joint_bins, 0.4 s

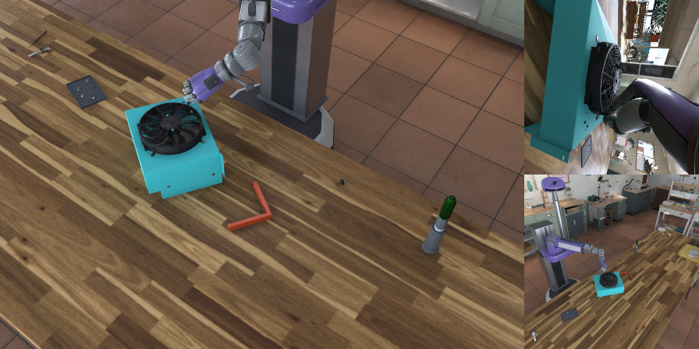R joints -30 84 72 -59 -70 22, 649 145 187, 7 -76 -65, 100 9 0, 0, tips 16 42 123, 17 57 121, 7 35 78, -8 29 68, -17 31 60. Torso joints 650. Base. Camera 1531 1063 1344, -51 -37 -77, -59 81 0

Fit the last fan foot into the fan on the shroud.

130 129 137 134 122 118 0 128 128 128 128 128 128 128 128 127 128 128 128 128 128 128 128 128 128 128
